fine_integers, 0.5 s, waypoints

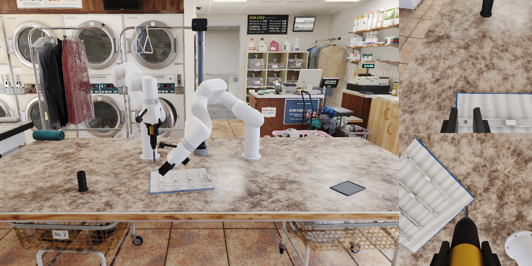R 319 -257 247, 0 1 -100, -57 -82 -1, 35. L 527 -175 114, 12 -70 -70, -99 -17 0, 17. Camera 1715 -6 627, -96 0 -27, 0 100 0
31941,-25667,24726,-29848,9374,104,3523,52680,-17532,11391,19227,-16213,7984,1713

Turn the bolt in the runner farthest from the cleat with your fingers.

36266,-21898,22726,-29842,9386,117,0,51874,-15158,22879,19584,-15798,7582,2559
